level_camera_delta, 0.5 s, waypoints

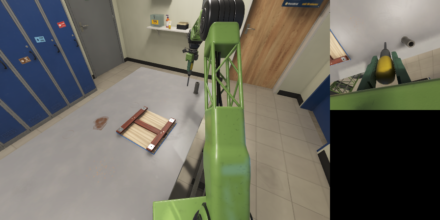R 197 473 1003, -4 100 1, 57 1 82, 34. Base. Head -5 42. Camera 748, 0 67 74, 100 0 0

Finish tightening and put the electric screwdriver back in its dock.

R607476577501514500488 E501500
